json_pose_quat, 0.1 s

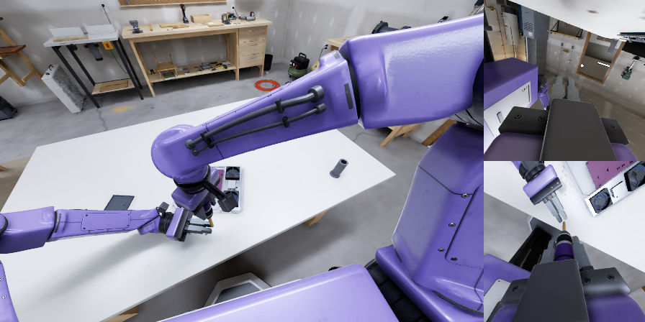R 325 33 261, 0 0 -100, 77 -64 0, 32. L 331 49 105, -33 -94 0, 94 -33 0, 9. Base. Camera 126 -18 654, 64 -15 -75, -22 -97 0
{"right": {"position": [0.325, 0.033, 0.261], "rotation": [0.000, -0.904, -0.427, 0.001], "gripper": 0.032}, "left": {"position": [0.331, 0.049, 0.105], "rotation": [0.410, 0.576, 0.408, -0.577], "gripper": 0.009}, "base": [0.000, 0.000, 0.000]}

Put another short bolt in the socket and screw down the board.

{"right": {"position": [0.339, 0.030, 0.259], "gripper": 0.000}, "left": {"position": [0.340, 0.073, 0.105], "rotation": [0.412, 0.582, 0.401, -0.575], "gripper": 0.010}}
